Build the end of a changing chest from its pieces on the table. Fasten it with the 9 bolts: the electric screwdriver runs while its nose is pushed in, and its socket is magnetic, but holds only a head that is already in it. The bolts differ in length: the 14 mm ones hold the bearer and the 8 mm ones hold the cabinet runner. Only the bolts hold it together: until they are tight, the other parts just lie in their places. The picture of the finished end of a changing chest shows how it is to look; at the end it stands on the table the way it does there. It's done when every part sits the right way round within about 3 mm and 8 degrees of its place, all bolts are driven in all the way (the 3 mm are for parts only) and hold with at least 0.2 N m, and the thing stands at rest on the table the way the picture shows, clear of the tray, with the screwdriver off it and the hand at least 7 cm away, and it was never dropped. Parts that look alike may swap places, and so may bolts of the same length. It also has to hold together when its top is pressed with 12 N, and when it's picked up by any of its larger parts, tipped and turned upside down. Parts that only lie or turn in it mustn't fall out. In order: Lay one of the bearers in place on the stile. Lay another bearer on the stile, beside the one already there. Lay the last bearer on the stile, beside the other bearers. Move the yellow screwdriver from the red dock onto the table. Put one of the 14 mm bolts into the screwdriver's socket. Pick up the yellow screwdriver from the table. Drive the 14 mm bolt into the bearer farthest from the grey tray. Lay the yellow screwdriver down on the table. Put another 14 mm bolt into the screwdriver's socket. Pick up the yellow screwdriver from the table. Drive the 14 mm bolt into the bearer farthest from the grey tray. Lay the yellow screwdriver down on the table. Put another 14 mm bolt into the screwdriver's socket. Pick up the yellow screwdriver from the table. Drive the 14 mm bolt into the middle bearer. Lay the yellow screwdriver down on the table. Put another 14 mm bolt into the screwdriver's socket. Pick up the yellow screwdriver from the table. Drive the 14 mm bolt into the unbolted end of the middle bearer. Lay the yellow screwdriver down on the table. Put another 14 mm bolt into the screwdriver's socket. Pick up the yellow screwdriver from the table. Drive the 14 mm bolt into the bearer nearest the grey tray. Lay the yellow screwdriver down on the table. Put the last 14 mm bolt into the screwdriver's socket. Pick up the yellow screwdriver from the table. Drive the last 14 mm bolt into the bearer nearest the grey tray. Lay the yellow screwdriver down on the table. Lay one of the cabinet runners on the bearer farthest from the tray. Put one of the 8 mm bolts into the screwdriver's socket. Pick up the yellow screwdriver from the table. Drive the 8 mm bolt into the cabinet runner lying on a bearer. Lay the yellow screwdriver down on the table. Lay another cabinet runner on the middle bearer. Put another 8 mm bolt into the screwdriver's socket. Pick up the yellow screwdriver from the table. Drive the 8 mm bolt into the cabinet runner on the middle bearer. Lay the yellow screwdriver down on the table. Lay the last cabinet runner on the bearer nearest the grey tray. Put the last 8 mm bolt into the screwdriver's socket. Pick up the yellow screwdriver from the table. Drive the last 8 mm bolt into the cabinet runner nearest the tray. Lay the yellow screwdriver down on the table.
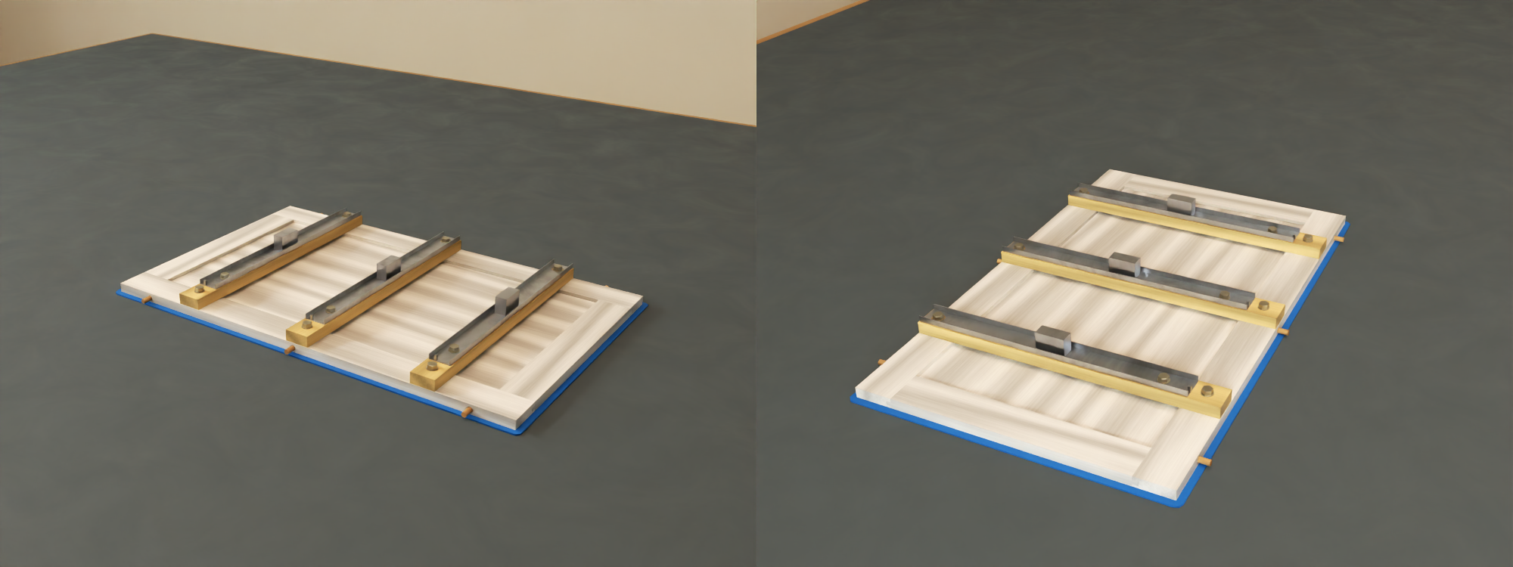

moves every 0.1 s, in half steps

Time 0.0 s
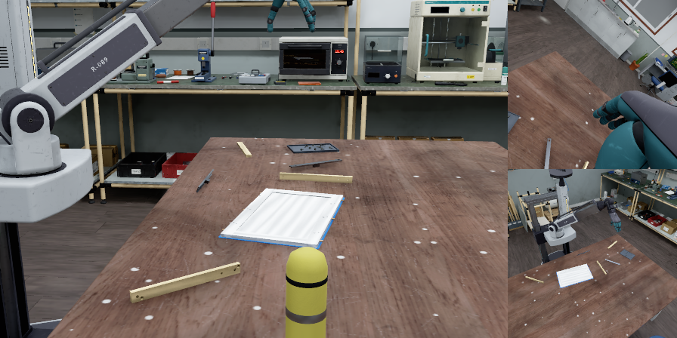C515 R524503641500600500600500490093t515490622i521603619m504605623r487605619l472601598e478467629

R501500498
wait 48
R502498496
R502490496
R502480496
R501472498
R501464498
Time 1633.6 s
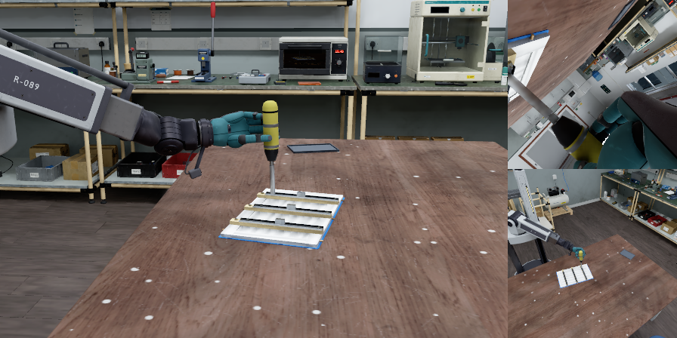C515 R507562554590492457543505590027t515522622i520564623m504564622r488564620l473559608e433550536

R505494496503500504500t506532488i500483496
R513494491506500510500t506531489m501493498l500499500
R525494486511500519500t505530489r500496499
R534496481513500527500i499484496m500494498
R537498481516500531500t504529490l499500500
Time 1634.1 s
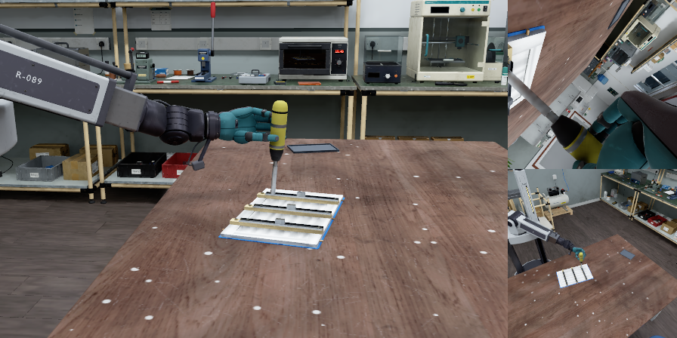C515 R512561552590506457543505590027t516522622i520564623m504564623r487564620l473559608e437543534

R537500481516502531500i500485496
R537502481517500529500r501498500
R536502482516500526500
R532502485514500525500
R521494490510500516500r500496499
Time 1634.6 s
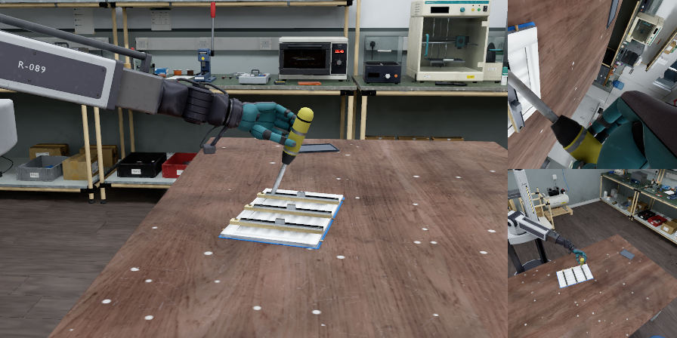C515 R521563548584535459542504591027t516521622i521564623m504564623r488564620l472559608e448534529

R510484494505500507500t503528490
R501478498
R499476497r500499500
R499482497t500528490
hold
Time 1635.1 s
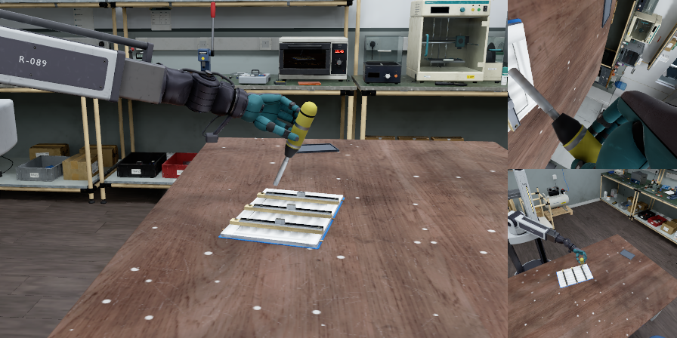C515 R522559547583539460542504591027t518521622i521564623m504563622r488562620l472559608e449529528

Rr500498500
Rt500528491
R501498498r500497499
Rt499528491r500496499
hold
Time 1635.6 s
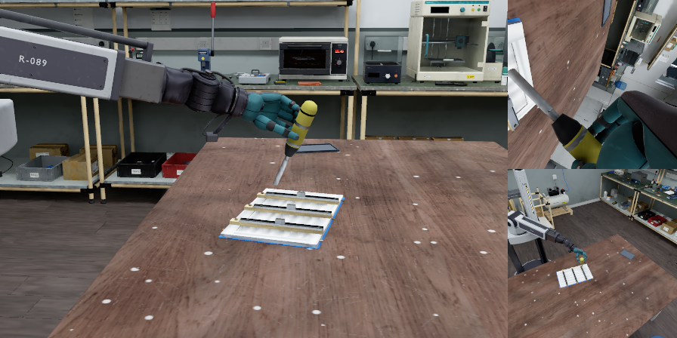C515 R522558547583538460542504591027t517521622i521564623m504563622r487562620l472559608e449529528

R500496500r500498499
R499488506503502504500r501497499
R496478516504506509500
R491470531508510515500t499528490r500497499
R489468544510514521500m501496498
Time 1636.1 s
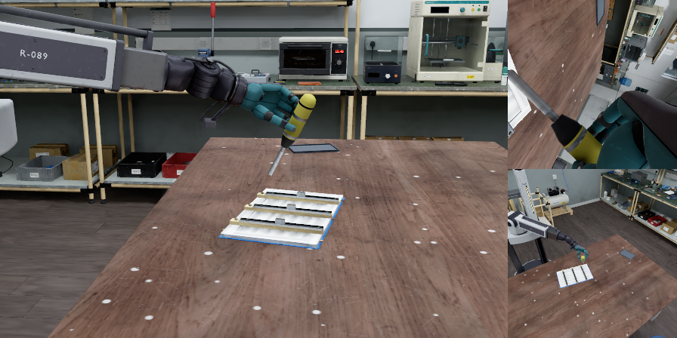C515 R520554552578547457546503588027t517521622i521564623m504563622r487562620l472559608e449523533

R487482552513516522500
R486498554515518523500
R485510555517518524500i499486496
R486516554517518524500r501496499
R486520554518518523500
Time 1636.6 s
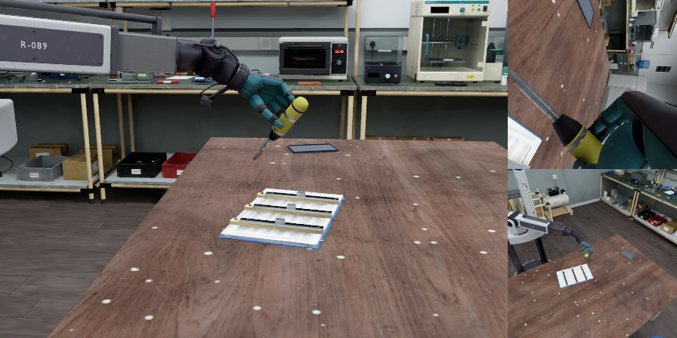C515 R515556567557568454560503580028t516522622i520565623m505564622r487563620l472559608e452516549

R486522554520518522500i500484496m500494498
R487524552520518522500
R485524551520516522500t499527491
R485526551521516520500
R486528549521518520500
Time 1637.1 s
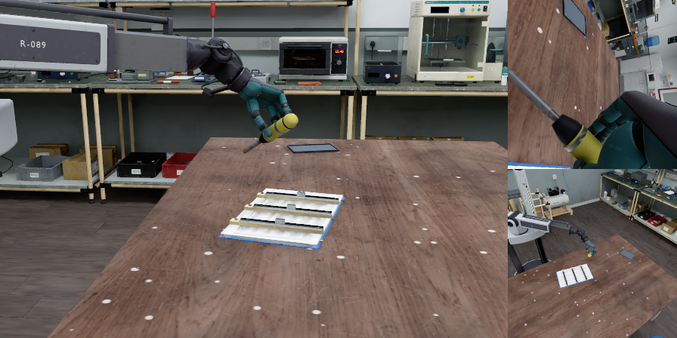C515 R511563580538584460571502571028t516522622i520565623m504565622r487563620l472559608e456516561

R487530552521518520500
R487530552522518518500
R485532551525518517500
R485532551525518517500
R486532549526516515500
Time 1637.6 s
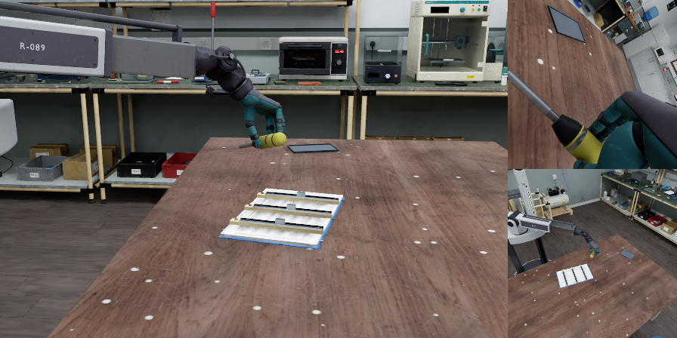C515 R506574597515596476582501557028t516522622i520565623m504565622r487563620l472559608e459521571

R486536549526516515500
R488546546524516515500
R490554542521516511500
R491554531516512508500
R492548521512508506500r501495498
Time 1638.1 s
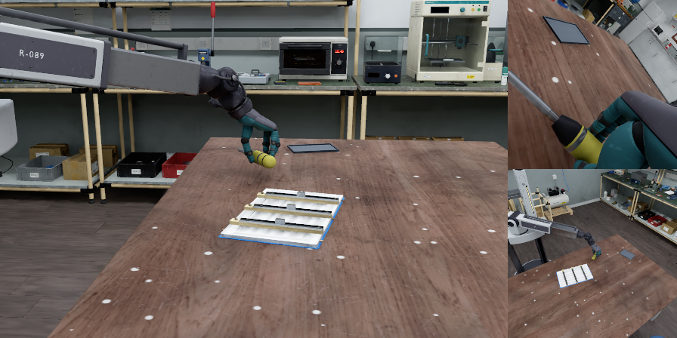C515 R502587608503600492589501546028t515522622i520565623m504565622r487564620l472559608e460531577

R495534509
R499518502
R501504498r500496499
hold
hold
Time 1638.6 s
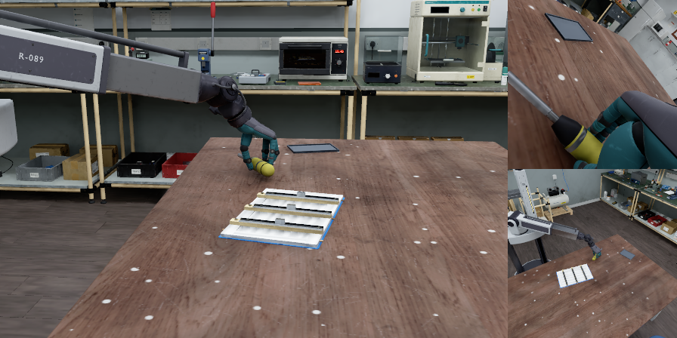C515 R501592609502600495589500545028t515522622i520565623m504565622r487564620l472559608e460536578

hold
Rr501495499
hold
Rm500494498
Rr500494498
hold
Rt501527491
Rr501495499
hold
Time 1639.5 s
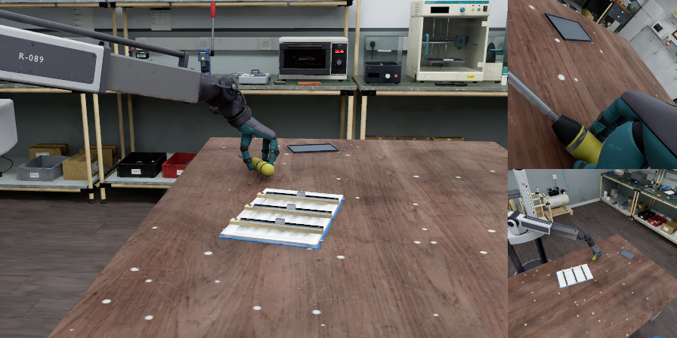C515 R501592609502600495589501545028t515522622i520565623m504565622r487563620l472559608e460536578

hold
Rr500494498
hold
hold
hold
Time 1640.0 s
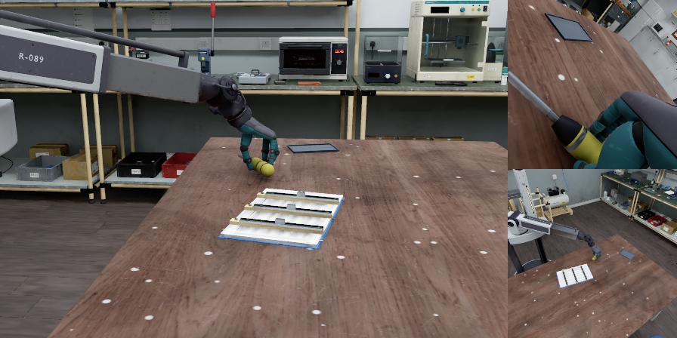C515 R501592609502600495589501545028t515522622i520565623m504564622r487563620l472559608e460536578

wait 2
R501500498
R501502498
R501502498502498501500
R498502499
R499504497
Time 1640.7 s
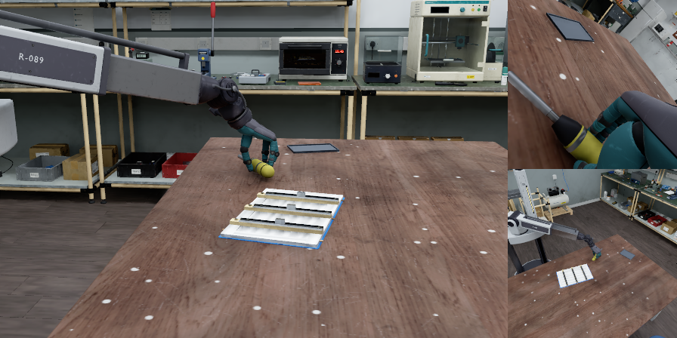C515 R501593609502600495589501546028t515522622i520565623m504564622r487563620l472559608e460537577

R501504498501498498500
R501502498
R500502500
R500500500502500501500
R501498498
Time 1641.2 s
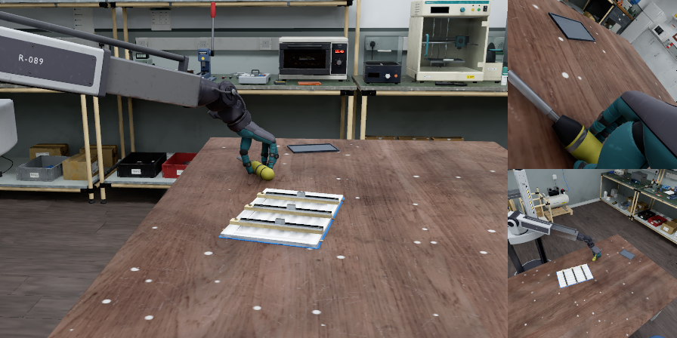C515 R501595609503600496589500547028t515522622i520565623m504564622r487563620l472559608e460538577

hold
hold
hold
R501500498t500524493i500486497m500495499r501495499
Rt500511498i500494499m500498500r500498499
Rt500499500i500501500m500501500r500501500
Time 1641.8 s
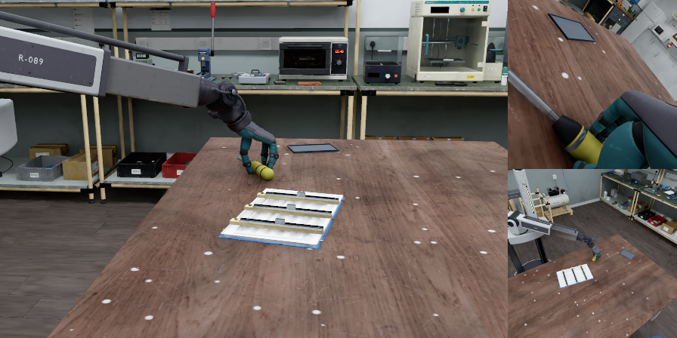C515 R501595609502600496589499546029t515521622i520565623m504564623r487563620l472559608e460538577

Rl500501500
Ri500501500r500501500l500502500
Rt500500499i500501500m500501500r500501500
Rt500499500i500502500m500502500r500502500l500503500
Rt500496500i500509500m500507500r500506500l500507500
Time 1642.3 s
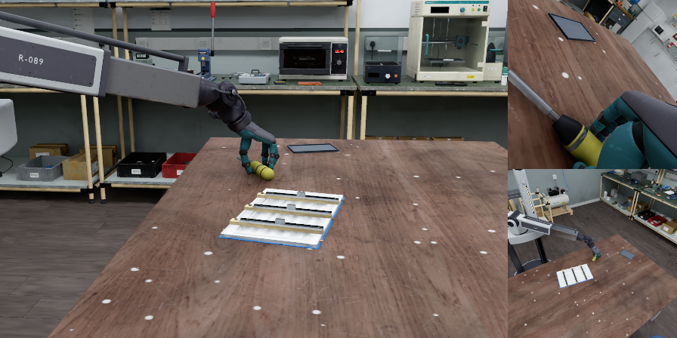C515 R501595609502600496589500546033t515519622i520568623m504567623r487566620l472562608e460539577

Ri500511499m500508500r500509499l501507500
Rt500499500i501507499r500509499l501508500
Rt500502500i501501499l501508499
Rt500504500l500508499
Rt500502500i500501500m500502500r501502500l499508499
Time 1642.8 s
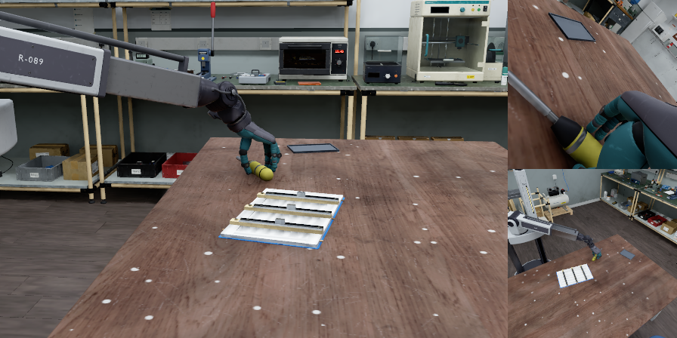C515 R501595609502600496589500546042t515518622i521575623m504574623r487576619l473575608e460539577

Rt500498500i500505500m500506500r501505500l499508499
Rt500493500i500508500m500508500r500508500l500508498
Rt500493500l500507498
Rt500496500l500504499
Rr500501500
Rt500501500
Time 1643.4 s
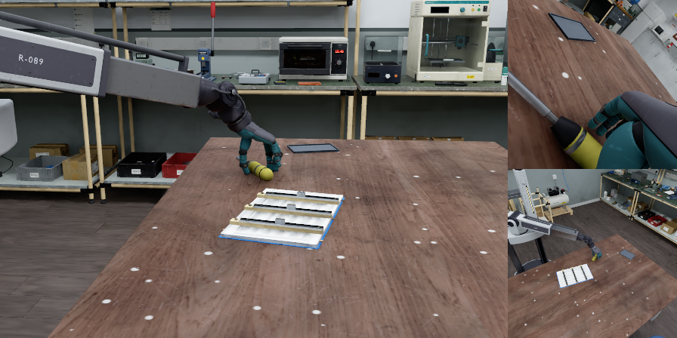C515 R501595609502600496589500546056t515511622i521583623m504583623r487584619l473585606e460539577

R501496498
R501490498
R501478498
R501468498502502501500
R501462498504504502500
